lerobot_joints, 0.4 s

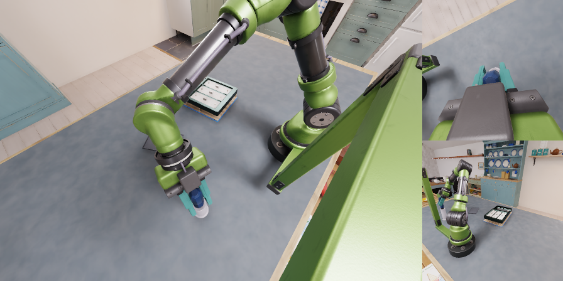R joints -25 34 50 96 -12 75 -120, 93 415 167, -53 15 -83, 26 97 1, 31. Camera 27 448 533, 36 -41 -84, -75 -67 0
{"j1.pos": -24.5, "j2.pos": 33.6, "j3.pos": 50.2, "j4.pos": 96.3, "j5.pos": -11.7, "j6.pos": 74.6, "j7.pos": -120.4, "grip.pos": 33}

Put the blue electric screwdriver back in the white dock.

{"j1.pos": -23.7, "j2.pos": 32.8, "j3.pos": 50.4, "j4.pos": 95.0, "j5.pos": -12.6, "j6.pos": 77.3, "j7.pos": -121.4, "grip.pos": 50}
